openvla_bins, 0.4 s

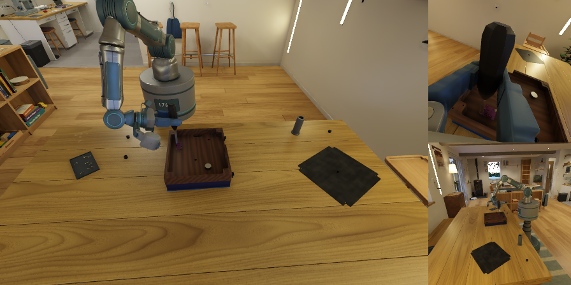R -158 -91 859, 90 1 43, 32 66 -68, 31. Base. Camera 1467, 2 -75 -67

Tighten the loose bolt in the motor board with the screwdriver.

128 124 124 128 128 128 0 128 128 128
